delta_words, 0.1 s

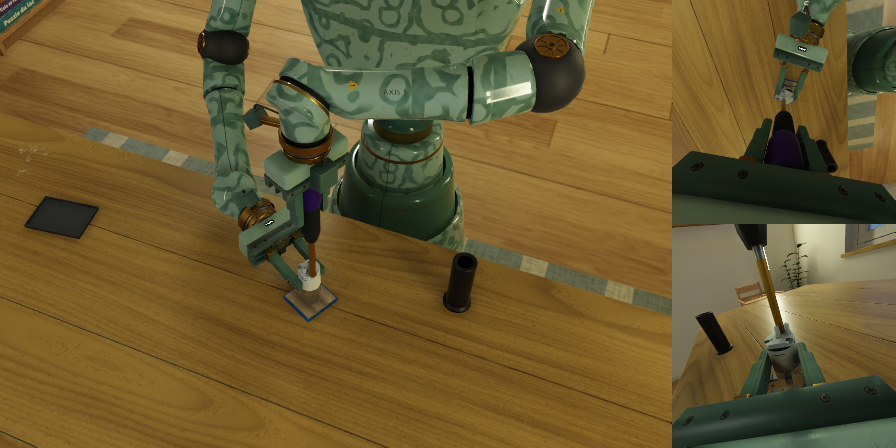R -60 925 673, 62 14 -77, -78 0 -63, 35. L -49 745 658, -2 100 0, 74 1 68, 35. Base. Camera 989, -1 76 65, 100 1 0

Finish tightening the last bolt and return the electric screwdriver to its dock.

R left 2 near 1 tipaway 0 close 2 L up 1 tipaway 1 close 10
